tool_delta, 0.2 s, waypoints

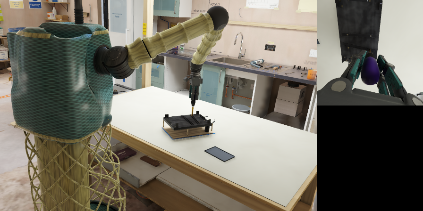R 263 577 1815, 1 100 1, -14 -1 99, 32. Base. Camera 800, 1 34 94, 100 -4 0

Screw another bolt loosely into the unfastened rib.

R500499503500500500468 B500500500
